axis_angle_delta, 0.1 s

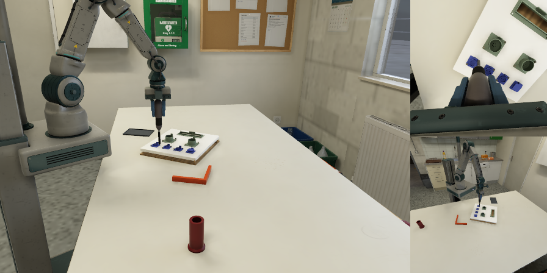R 444 -22 185, 0 1 -100, 90 -44 0, 34. Base. Camera -253 -1186 569, 60 72 -34, 77 -64 2

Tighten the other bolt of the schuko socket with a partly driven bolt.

position: 0.0 0.0 0.0; rotation: -0.96 -0.28 0.00 0.2; gripper: 2.4
